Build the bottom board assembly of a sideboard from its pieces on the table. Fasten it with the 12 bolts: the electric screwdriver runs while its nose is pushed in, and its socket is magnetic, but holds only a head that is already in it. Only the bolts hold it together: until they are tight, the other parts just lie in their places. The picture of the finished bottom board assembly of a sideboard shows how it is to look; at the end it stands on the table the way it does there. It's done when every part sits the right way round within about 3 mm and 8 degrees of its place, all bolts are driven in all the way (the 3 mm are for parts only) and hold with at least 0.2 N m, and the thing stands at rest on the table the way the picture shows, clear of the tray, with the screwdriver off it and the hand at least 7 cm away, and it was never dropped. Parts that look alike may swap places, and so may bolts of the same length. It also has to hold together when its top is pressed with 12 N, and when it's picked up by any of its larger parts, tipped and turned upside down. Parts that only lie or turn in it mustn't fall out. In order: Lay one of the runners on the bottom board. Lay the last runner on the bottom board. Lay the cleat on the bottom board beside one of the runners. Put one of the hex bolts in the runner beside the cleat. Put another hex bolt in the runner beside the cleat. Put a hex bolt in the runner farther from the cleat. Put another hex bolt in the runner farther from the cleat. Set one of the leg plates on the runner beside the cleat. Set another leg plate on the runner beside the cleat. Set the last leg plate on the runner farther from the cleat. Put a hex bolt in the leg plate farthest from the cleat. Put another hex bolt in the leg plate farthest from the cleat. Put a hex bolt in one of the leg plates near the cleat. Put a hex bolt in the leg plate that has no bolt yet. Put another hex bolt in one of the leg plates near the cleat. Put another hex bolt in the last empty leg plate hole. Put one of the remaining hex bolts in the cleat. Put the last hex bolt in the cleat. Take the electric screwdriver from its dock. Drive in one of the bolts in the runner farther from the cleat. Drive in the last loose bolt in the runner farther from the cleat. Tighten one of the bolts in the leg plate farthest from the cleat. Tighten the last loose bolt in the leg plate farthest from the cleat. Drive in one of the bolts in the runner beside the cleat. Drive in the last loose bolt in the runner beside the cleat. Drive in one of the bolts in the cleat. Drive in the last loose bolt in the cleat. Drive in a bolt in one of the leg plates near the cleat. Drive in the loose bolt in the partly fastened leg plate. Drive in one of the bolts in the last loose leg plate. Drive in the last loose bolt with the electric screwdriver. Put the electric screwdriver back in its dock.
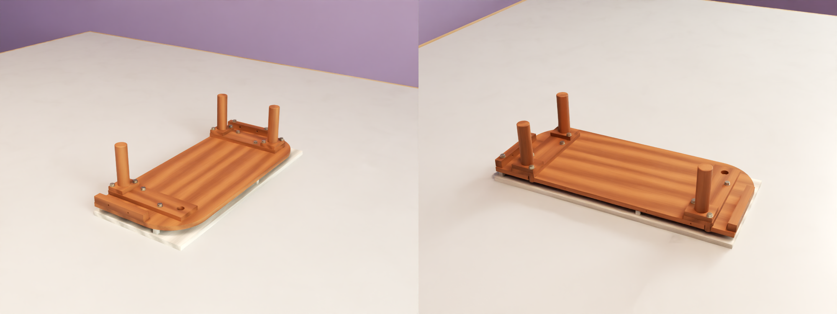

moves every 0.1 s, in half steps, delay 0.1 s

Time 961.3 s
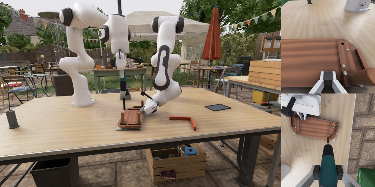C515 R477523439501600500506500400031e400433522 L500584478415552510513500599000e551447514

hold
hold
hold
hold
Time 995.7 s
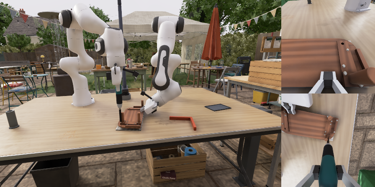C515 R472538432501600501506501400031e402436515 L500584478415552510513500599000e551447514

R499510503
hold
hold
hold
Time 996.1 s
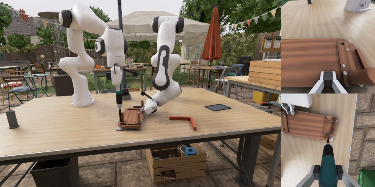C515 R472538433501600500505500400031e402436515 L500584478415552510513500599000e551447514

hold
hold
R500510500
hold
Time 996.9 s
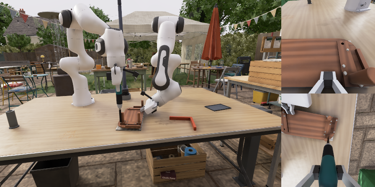C515 R472539432501600500505500400031e402436515 L500584478415552510513500599000e551447514

hold
hold
R500510500
hold
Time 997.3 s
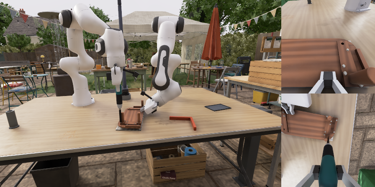C515 R472539433501600500505500400031e402436515 L500584478415552510513500599000e551447514

hold
hold
hold
hold
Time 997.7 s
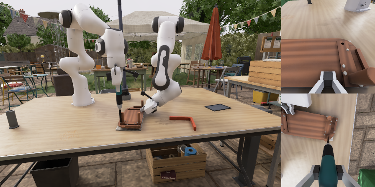C515 R472539433501600500505500400031e402436515 L500584478415552510513500599000e551447514

hold
hold
R498510501
hold
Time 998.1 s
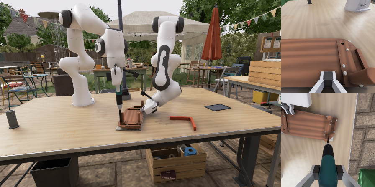C515 R472539433501600500505500400031e402436515 L500584478415552510513500599000e551447514

hold
hold
hold
hold
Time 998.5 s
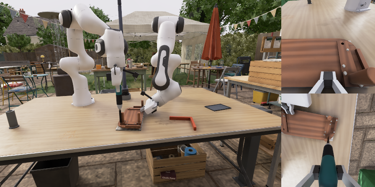C515 R472539433501600500505500400031e402436515 L500584478415552510513500599000e551447514

hold
hold
hold
R498508501
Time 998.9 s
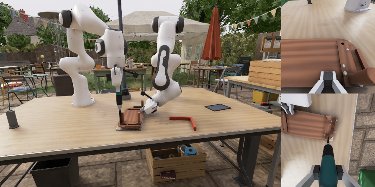C515 R472539433501600500505500400031e402436515 L500584478415552510513500599000e551447514

hold
hold
hold
hold
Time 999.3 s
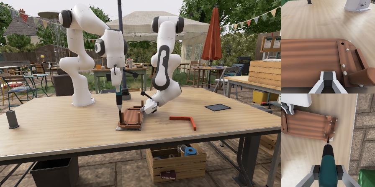C515 R472539433502600500505500400031e402436515 L500584478415552510513500599000e551447514

hold
hold
hold
hold
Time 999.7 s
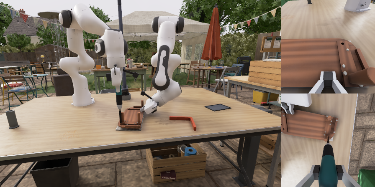C515 R472539433501600500506500400031e402436515 L500584478415552510513500599000e551447514

R500508500
hold
hold
R498508501
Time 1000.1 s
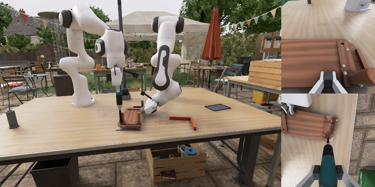C515 R472540433501600500505500400031e402436515 L500584478415552510513500599000e551447514

hold
hold
hold
hold
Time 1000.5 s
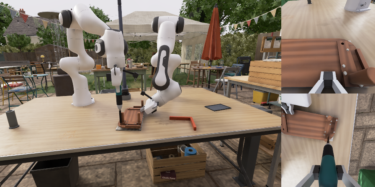C515 R472540433501600500505500400031e402436515 L500584478415552510513500599000e551447514

R500508500
hold
R500510500
hold
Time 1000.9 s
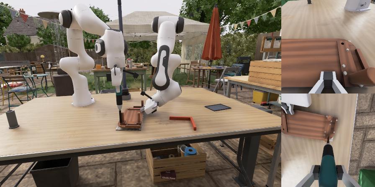C515 R472540433501600500505500400031e402436514 L500584478415552510513500599000e551447514

hold
hold
hold
R500508500
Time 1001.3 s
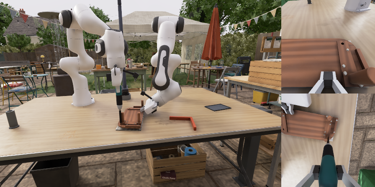C515 R472540432501600500505500400031e402436514 L500584478415552510513500599000e551447514

hold
hold
hold
hold
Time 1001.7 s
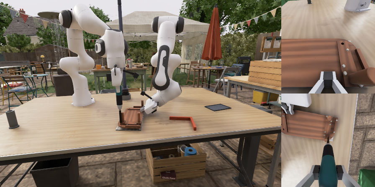C515 R472540432501600500505500400031e402437514 L500584478415552510513500599000e551447514

hold
hold
hold
hold
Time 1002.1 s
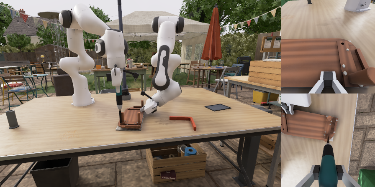C515 R472540432501600500505500400031e402437514 L500584478415552510513500599000e551447514

hold
hold
hold
hold
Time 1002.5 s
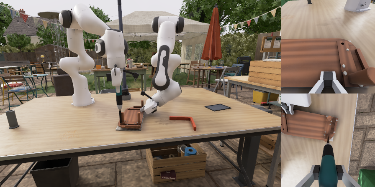C515 R472540432501600500505500400031e402437514 L500584478415552510513500599000e551447514

hold
hold
hold
hold
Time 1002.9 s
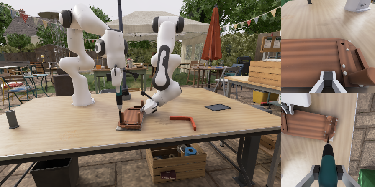C515 R472540432501600500505500400031e402437514 L500584478415552510513500599000e551447514

hold
hold
hold
hold
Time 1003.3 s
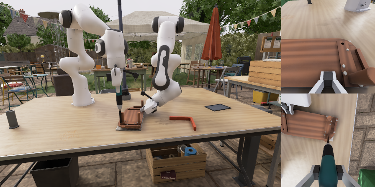C515 R472540432501600500505500400031e403437514 L500584478415552510513500599000e551447514

hold
hold
hold
hold
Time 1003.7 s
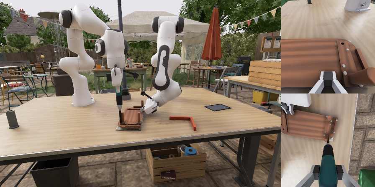C515 R472540432501600500505500400031e402437514 L500584478415552510513500599000e551447514

hold
hold
hold
hold
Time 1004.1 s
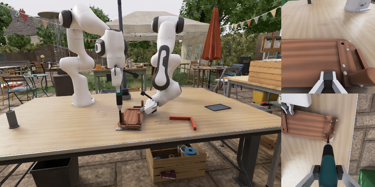C515 R472540432501600500505500400031e402437514 L500584478415552510513500599000e551447514

hold
hold
hold
hold
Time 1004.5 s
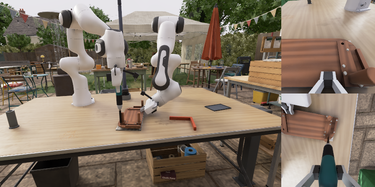C515 R472540432501600500505500400031e402437514 L500584478415552510513500599000e551447514

hold
hold
hold
hold
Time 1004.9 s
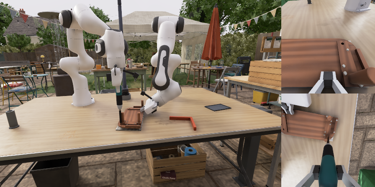C515 R472540432501600500505500400031e402437514 L500584478415552510513500599000e551447514

hold
hold
hold
hold
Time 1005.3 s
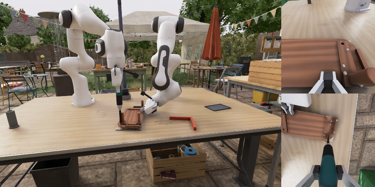C515 R472540432501600500505500400031e402437514 L500584478415552510513500599000e551447514

hold
hold
hold
hold
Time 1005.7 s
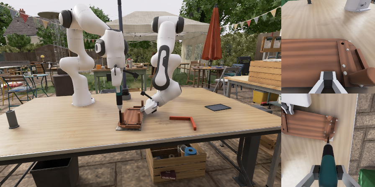C515 R472540432501600500505500400031e402437514 L500584478415552510513500599000e551447514

hold
hold
hold
hold
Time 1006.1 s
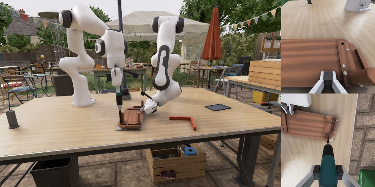C515 R472540432501600500505500400031e402437514 L500584478415552510513500599000e551447514

R498504501
R498500501
R498494501
R498486501
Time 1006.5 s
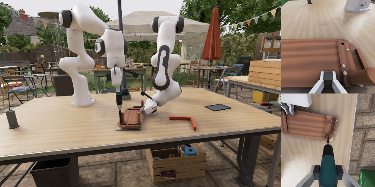C515 R472539432501600500505500400031e402436515 L500584478415552510513500599000e551447514

R497472499
R498452497
R501436493
R503432498
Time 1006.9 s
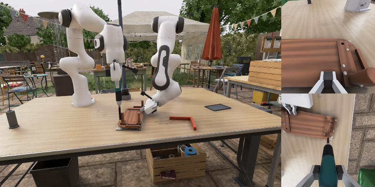C515 R472533432501600500505500400031e401435517 L500584478415552510513500599000e551447514

R511436503
R523454512
R539482520
R545502523
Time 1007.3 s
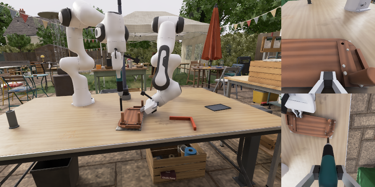C515 R475521434502600500505500400031e400433520 L500584478415552510513500599000e551447514

R536508519
R519504510
R506500503
hold
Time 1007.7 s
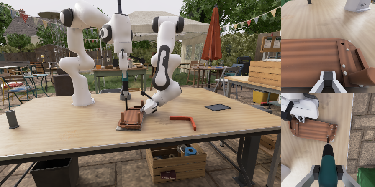C515 R481523437501600500505500400031e402434519 L500584478415552510513500599000e551447514

hold
hold
hold
hold
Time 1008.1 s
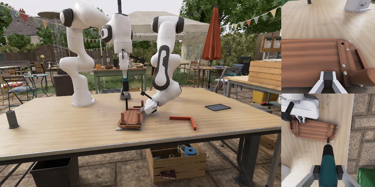C515 R481523437501600500505500400031e402434519 L500584478415552510513501599000e551447514

hold
hold
hold
hold
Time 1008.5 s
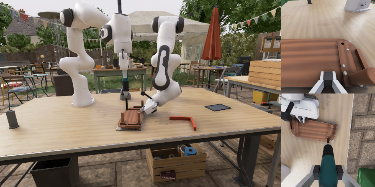C515 R481523437501600500505500400031e402434519 L500584478415552510513501599000e551447514

hold
hold
hold
hold
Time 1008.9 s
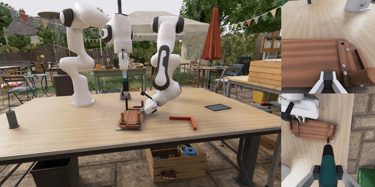C515 R481523437501600500505500400031e402434519 L500584478415552510513501599000e551447514

hold
hold
R500502500
R498510501
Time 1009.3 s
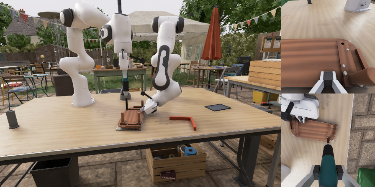C515 R481523437501600500505500400031e402434519 L500584478415552510513501599000e551447514

R498522501
R499538498
R499550498
R499554498
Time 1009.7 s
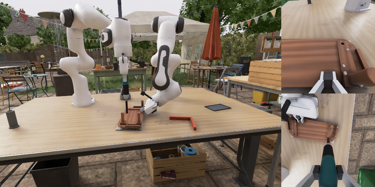C515 R481529437501600500505500400031e402435518 L500584478415552510513500599000e551447514

R500546500499498498500
R501534502
R498522501
R498512501
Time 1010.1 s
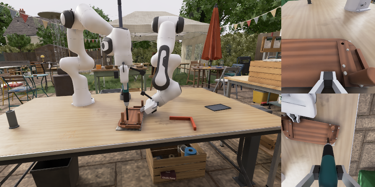C515 R481538437502600500506499400031e404437515 L500584478415552510513500599000e551447514

R497508499
R501502497e508502502
R501502497
R503500501
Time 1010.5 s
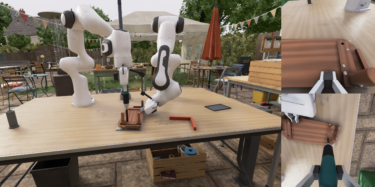C515 R481540437502600500506500400031e405437515 L500584478415552510513500599000e551447514

R501500502
R500500504
hold
R498500501
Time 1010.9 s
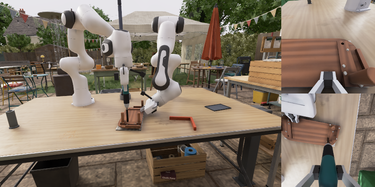C515 R481540437502600499506499400031e406437515 L500584478415552510513500599000e551447514

R497500499
R496500497
hold
R499502498
